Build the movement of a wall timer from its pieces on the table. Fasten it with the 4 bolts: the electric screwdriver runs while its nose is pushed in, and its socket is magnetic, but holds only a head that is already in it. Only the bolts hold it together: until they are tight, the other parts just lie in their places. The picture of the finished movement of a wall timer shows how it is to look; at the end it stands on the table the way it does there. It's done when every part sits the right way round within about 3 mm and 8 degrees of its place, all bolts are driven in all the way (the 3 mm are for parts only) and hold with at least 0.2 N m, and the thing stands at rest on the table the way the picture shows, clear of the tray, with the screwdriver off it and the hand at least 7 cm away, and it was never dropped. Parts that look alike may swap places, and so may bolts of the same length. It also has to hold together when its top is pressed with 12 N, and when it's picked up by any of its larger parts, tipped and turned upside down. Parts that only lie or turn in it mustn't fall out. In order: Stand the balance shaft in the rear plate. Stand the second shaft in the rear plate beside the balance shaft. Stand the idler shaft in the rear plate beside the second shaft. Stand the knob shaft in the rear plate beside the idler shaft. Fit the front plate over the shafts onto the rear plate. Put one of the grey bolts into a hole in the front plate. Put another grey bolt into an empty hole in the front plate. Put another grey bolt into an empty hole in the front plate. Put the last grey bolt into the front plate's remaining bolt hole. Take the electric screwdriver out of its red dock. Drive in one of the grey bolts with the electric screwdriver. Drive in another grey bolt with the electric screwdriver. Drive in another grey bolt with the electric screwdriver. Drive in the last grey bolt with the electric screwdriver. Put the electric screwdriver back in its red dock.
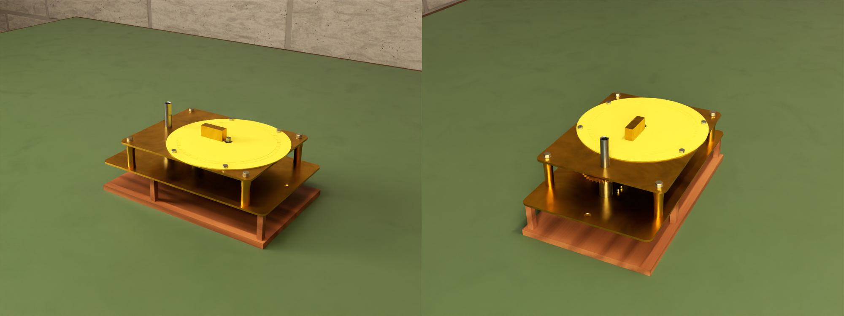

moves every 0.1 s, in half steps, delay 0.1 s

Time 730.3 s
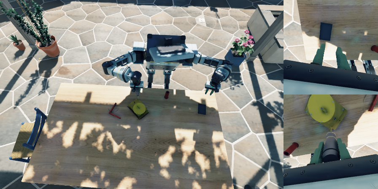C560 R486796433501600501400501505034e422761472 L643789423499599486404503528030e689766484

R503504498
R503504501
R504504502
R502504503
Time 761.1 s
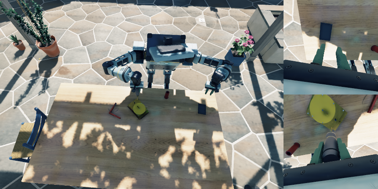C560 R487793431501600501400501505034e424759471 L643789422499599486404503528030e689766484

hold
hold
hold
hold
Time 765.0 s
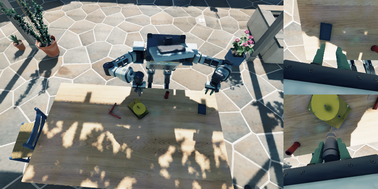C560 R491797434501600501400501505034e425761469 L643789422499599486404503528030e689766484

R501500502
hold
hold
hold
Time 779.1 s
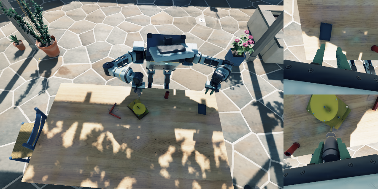C560 R490798433501600501400501505034e424761470 L643789422499599486404503528030e689766484

hold
hold
hold
hold
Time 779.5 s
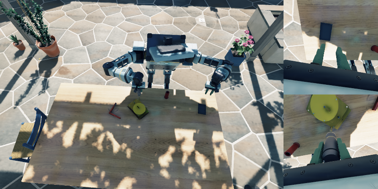C560 R490798433501600501400501505034e424761470 L643789422499599486404503528030e689766484

hold
hold
hold
hold
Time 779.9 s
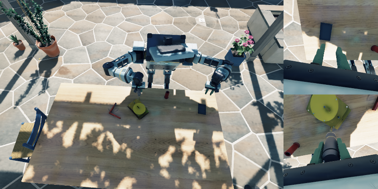C560 R490798433501600501400501505034e424761470 L643789422499599486404503528030e689766484

hold
hold
hold
hold
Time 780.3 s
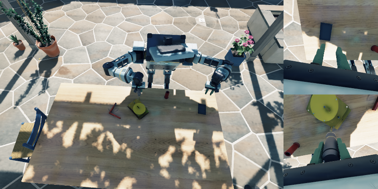C560 R490798433501600501400501505034e424761470 L643789422499599486404503528030e689766484

hold
hold
hold
hold
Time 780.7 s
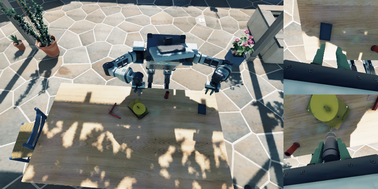C560 R490798433501600501400501505034e424761470 L643789422499599486404503528030e689766484

hold
hold
hold
hold
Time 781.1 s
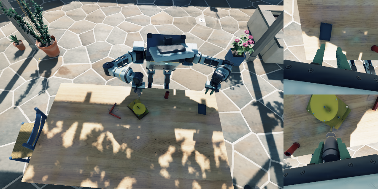C560 R490798433501600501400501505034e424761470 L643789422499599486404503528030e689766484

hold
hold
hold
hold
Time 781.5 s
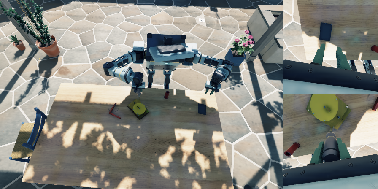C560 R490798433501600501400501505034e424761470 L643789422499599486404503528030e689766484

hold
hold
hold
hold
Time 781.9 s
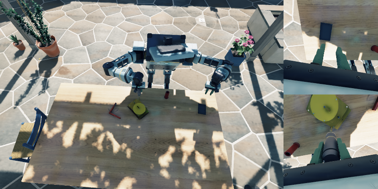C560 R490798433501600501400501505034e424761470 L643789422499599486404503528030e689766484

hold
hold
hold
hold
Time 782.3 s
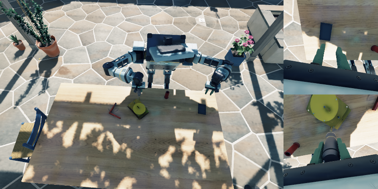C560 R490798433501600501400501505034e424761470 L643789422499599486404503528030e689766484

hold
hold
hold
hold
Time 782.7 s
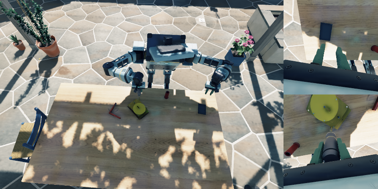C560 R490798433501600501400501505034e424761470 L643789422499599486404503528030e689766484

hold
hold
hold
hold
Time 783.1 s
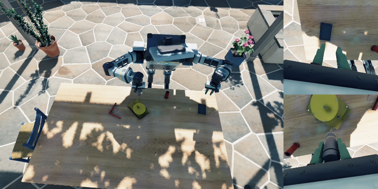C560 R490798433501600501400501505034e424761470 L643789422499599486404503528030e689766484

hold
hold
hold
hold
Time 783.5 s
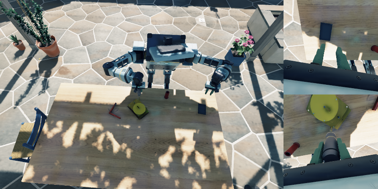C560 R490798433501600501400501505034e424761470 L643789422499599486404503528030e689766484

hold
hold
hold
hold
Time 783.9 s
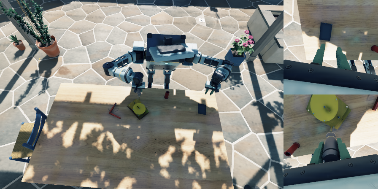C560 R490798433501600501400501505034e424761470 L643789422499599486404503528030e689766484

hold
L496502500501496502536
R500496500 L487504498503490505500
R500492500 L473508497504480511500
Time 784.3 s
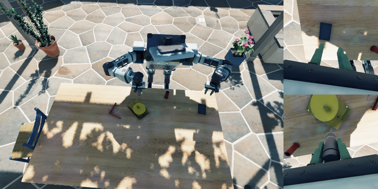C560 R490798433501600501400501505034e424761470 L642789422498599486403502525051e689766483

R500486500 L459514493507470517500
R500484500 L445520492513460523500
R502482499 L429528492516450528500
R499480498 L422532492519446529500
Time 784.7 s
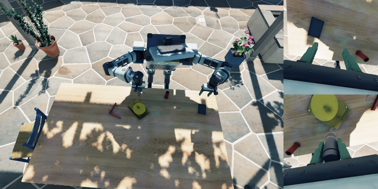C560 R490795433501600501400501505034e425760470 L630793421485599492401485495066e686768478

R494480497 L426530491520448528500
R487480494e497486506 L427526493524448526500
R485480490 L424528495525446525500
R486484492e496482509 L421528494527446524500
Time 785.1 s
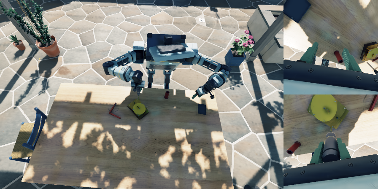C560 R488791431501600501400501505034e424758470 L614800419468595499416471454066e683771472

R490490494 L425522497530450524500
R494492497e497484506 L428518499533452522500
R497498499 L427524500537450520500
L423524498537450520500
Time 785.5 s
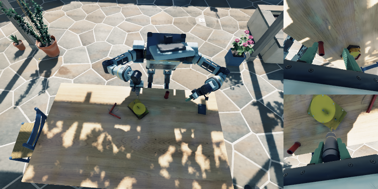C560 R487789431501600501400501505034e424755472 L598804418451587507444475421066e678774467

L426526496539454519500
R500496500 L429522492540456518500
L426524491545458518500
L426526491547458517500e473528469
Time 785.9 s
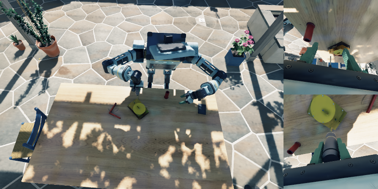C560 R487790431501600501400501505034e424755472 L582810417436576513477498403066e672781461

Re500500500 L428524490546460515500
L429522492547464514500
L427518493549464514500
L428530495554466513500
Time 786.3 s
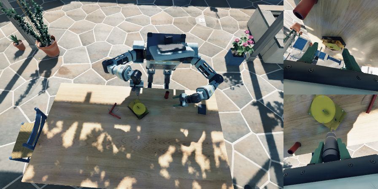C560 R487790431501600501400501505034e424755472 L566815415424562519503532405066e665786456

L431520491553468512500
L432520493554470511500
L429520492557472511500e457540476
Re500500500 L427522493557476511500
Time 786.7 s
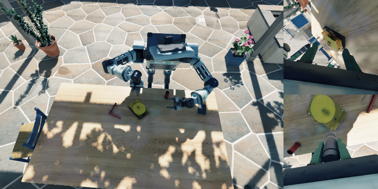C560 R487790431501600501400501505034e424756471 L550820413415546523518568429066e655795451

L427518493556478510500
L427514493556480510500
L428528499561482509500
L431524496555486508500
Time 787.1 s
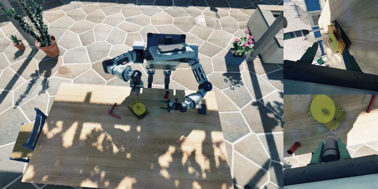C560 R487790431501600501400501505034e424755472 L535824412408529527519593468066e643803448

L439528493545490507500e442536491
Re500498500 L451530495531494506500
L464536502518496504500e460538507
Re499494503 L474532503508496502500
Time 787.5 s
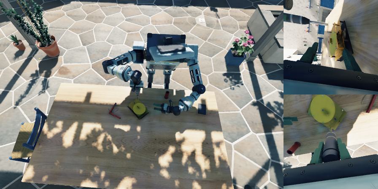C560 R487789430501600500400501505034e424755471 L523829410406517528516598493066e631809447

L482540505
L487520501
L491518505
L493510504
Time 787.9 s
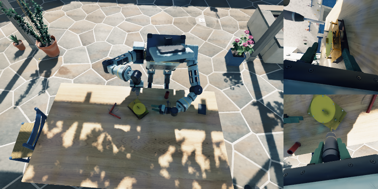C560 R487790431501600501400501505034e424755472 L520836411405517527516599495066e628814449

hold
hold
hold
hold
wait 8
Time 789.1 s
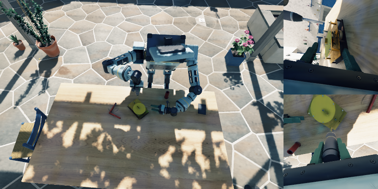C560 R487790431501600501400501505034e424755472 L520836412405517527516599495066e628814449

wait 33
R500498496
R499498487
R501500474
R501500458
R500498443
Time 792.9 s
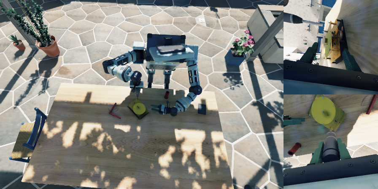C560 R487790427501600501400501505034e426755469 L520836412405517527516599495066e628814449

R501498433
R504498426
R508500424
R508500422e544492464
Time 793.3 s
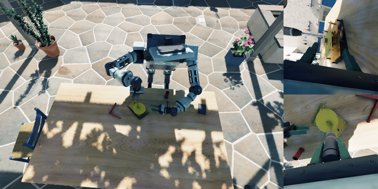C560 R487790412501600501400501505034e434756462 L520836412405517527516599495066e628814449

R507498420 Le497502502
R506498425 L500500500
R505504435
R504498447
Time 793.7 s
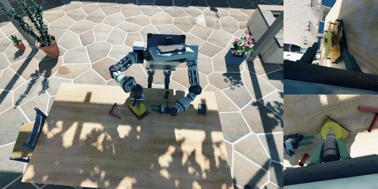C560 R489791395501600501400501505034e444755454 L520837412405517527516599495066e627815449

R502506462
R498512476
R500510488e505498497
R500506496
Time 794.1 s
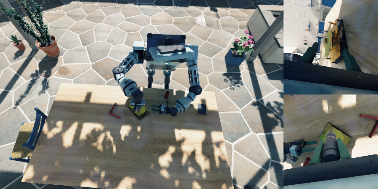C560 R489793388501600501400501505034e448755452 L520836412405517527516599495066e627814449

hold
hold
hold
hold
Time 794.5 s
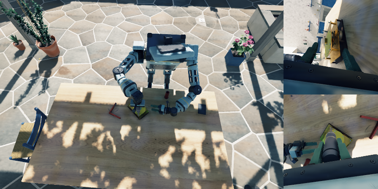C560 R489793388501600500400501505034e448755452 L520836412405517527516599495066e627814449

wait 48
R498498504
R495500507
R494502510
R499502510
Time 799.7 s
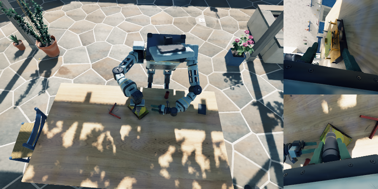C560 R489794389501600500400501505034e447756453 L520836412405517527516599495066e627814449

R499502507
R500504504
R499504503
R500504500
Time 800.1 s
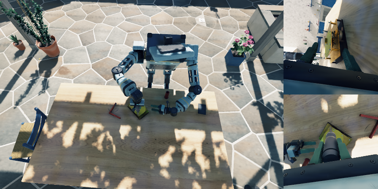C560 R488795390501600501400501505034e446756453 L520836412405517527516599495066e627814449

R500502500
R500502500
R500502500
hold
